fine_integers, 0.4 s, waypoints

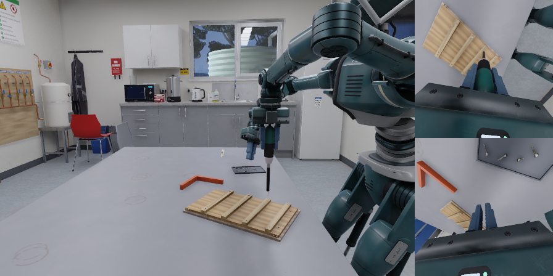R 422 -210 94, 17 44 -88, -78 -48 -39, 8. L 391 94 215, -1 0 -100, -100 1 1, 30. Base. Camera 529 948 404, 7 -98 -19, -100 -7 -1
42218,-20959,9422,-23483,12240,754,800,39052,9431,21466,22056,-22275,-10,3038,0,0,0

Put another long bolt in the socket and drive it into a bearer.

43069,-24111,8524,-18952,18956,1886,900,39036,9416,21555,22054,-22278,-6,0,1,3,1
